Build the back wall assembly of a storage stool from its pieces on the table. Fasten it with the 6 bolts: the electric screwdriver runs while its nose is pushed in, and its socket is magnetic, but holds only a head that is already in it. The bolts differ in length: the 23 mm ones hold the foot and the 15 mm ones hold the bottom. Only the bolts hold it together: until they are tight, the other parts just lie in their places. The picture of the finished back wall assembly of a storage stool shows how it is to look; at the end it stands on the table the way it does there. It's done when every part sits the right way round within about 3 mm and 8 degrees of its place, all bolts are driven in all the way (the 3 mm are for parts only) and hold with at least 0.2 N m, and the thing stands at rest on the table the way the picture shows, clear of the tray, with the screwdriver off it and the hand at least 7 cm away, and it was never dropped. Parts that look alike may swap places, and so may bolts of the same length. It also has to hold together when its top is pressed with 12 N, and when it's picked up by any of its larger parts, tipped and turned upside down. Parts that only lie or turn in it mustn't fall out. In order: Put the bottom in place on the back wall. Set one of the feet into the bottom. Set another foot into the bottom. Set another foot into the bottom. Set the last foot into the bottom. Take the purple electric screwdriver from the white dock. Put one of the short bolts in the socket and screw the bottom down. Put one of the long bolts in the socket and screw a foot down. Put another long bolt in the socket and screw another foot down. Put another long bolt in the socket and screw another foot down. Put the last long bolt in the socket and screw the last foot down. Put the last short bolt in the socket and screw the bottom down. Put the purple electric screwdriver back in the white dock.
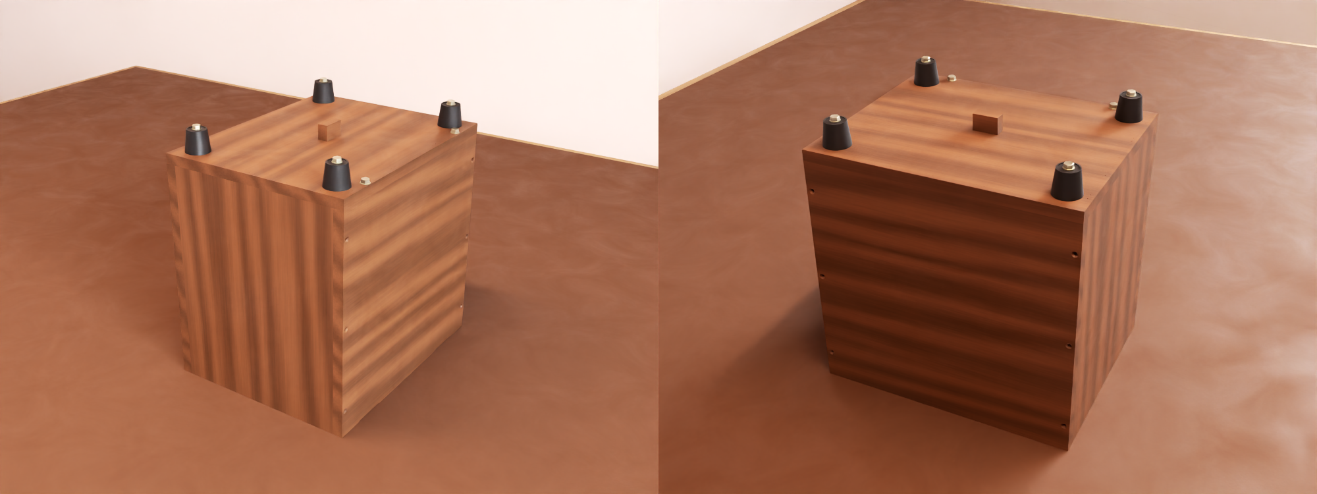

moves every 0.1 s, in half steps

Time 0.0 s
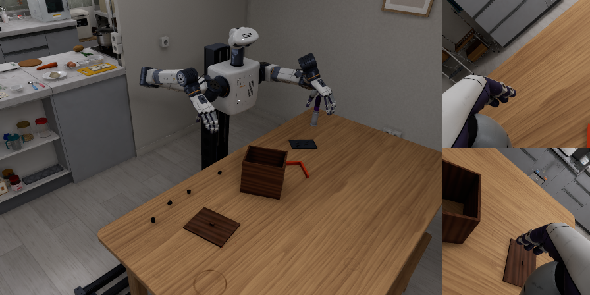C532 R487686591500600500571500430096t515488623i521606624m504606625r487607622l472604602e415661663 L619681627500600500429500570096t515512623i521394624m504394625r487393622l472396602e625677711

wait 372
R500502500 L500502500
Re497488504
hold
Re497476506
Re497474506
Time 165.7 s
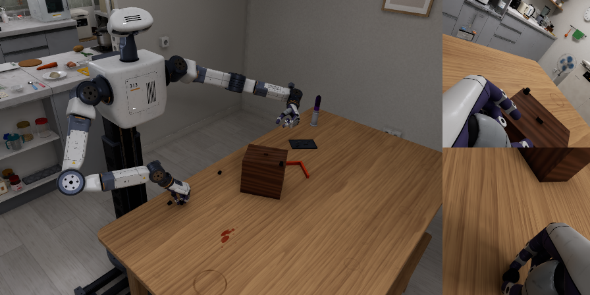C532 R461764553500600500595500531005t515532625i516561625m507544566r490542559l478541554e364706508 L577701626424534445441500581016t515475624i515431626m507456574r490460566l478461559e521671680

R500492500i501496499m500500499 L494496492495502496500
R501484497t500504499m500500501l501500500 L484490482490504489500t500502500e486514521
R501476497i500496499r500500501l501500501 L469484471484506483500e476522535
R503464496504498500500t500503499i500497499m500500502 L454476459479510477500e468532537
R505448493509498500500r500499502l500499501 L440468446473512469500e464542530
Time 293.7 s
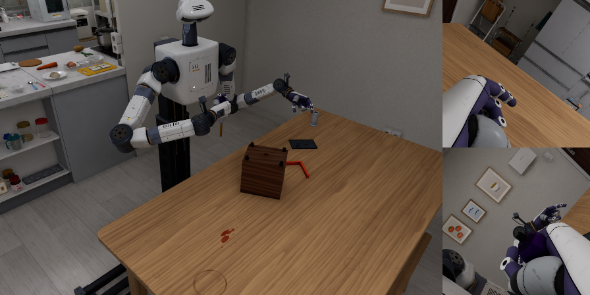C532 R502666617488497599599491512000t535565602i520537568m505536568r491531565l479531564e403688560 L611702665496536407400499504050t515497623i515408626m506456574r490460566l479461559e518725732

Rt499507495 L499528519522482500500t501488485i500509487
Rr499511485 L500540527530474502500t501490486i501512483e473502505
Rm500510489 L500550530534468505500t501489490i501510485e473498514
Ri501509488 L501556531539466506500t500489496i501510494e479498516
L501558533540464508500t501488499i501510499e488498511
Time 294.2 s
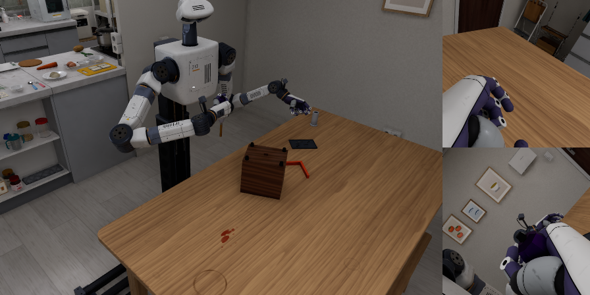C532 R502666617488497599599491512000t535565602i520537568m505536568r491531565l479531564e403688560 L612715673516562423402499478021t517477607i516427608m506456574r490460566l479461559e513725734

L503556532540464511500t501490500i501512500
L504556534539464514500t501494500e504502491
L502556535538464516500i501505500e515500494
L503558537539462518500t500500499i500501500
L505558536537462519500t499505499i500503499m500500498r500500499l500500499
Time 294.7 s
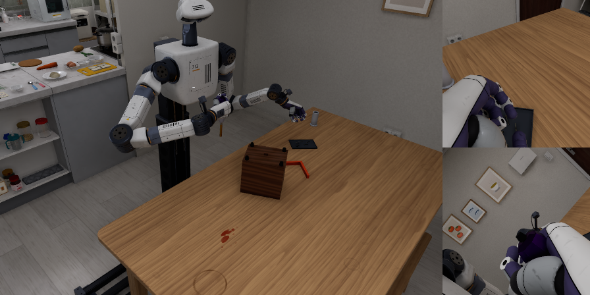C532 R502666617488497599599491512000t535565602i520537568m505536568r491531565l479531564e403688560 L613730683526585454415499448009t518470606i518437608m506456574r490460566l479461559e514726732

L507560535536464522500t499504499i500504499m500500497r500500498l500500498e529506460
L508560532534464525500t500502500r500500497
L509562529531466524500m500500498l500500498
Rm500509489 L508564523525472523500i500501500
L506562520519478519500t500499500
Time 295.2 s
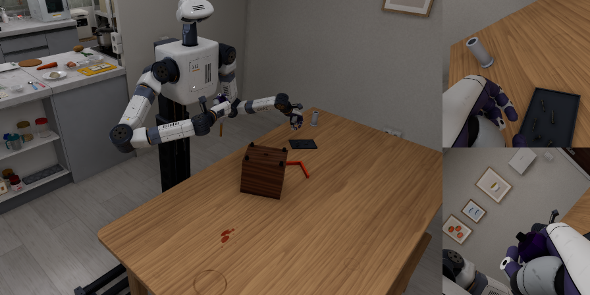C532 R502666617488497599599491512000t535565602i520537568m505536568r491531565l479531564e403688560 L615746691517597484432500426010t517473606i518440607m506456570r490460563l479461557e521727722

L503554514512484514500
Rt499508495 L500546509506490508500e505500497
L499532503504496503500
L498520501e506498515
L500508500
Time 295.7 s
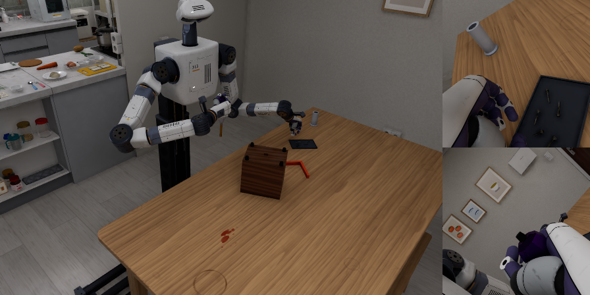C532 R502666617488497599599491512000t535565602i520537568m506536568r491531565l479531564e403688560 L614755693513599490437500422009t517472606i518440607m506456570r490460563l479461557e523727721

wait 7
Rt498507495
hold
hold
hold
hold
hold
L500502500500502500500t500498499i500502499
L500508500500506500500t501495498i501504498m500500498r499499498l500499499
Ri501509488 L501518497498512501500t501494498i501505497m500500497r500500497l500500498
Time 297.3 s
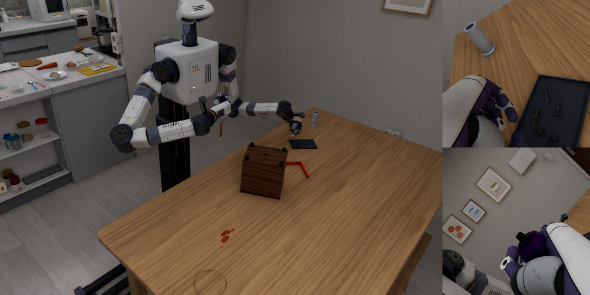C532 R502666617488497599599491512000t535565602i520537568m506536568r491531565l479531564e403688560 L615755693513599489436500423006t518470605i519442607m506457570r490459562l479460556e523727722

L503532494496520502500i500503499m500500497r500500497l500500498
L505542493497526504500t500500502i499495503m500500506r500502504l500501504
L506544495496528502500i499494503r500501504
L506540495498524501500
L503534496498516501500r500500502
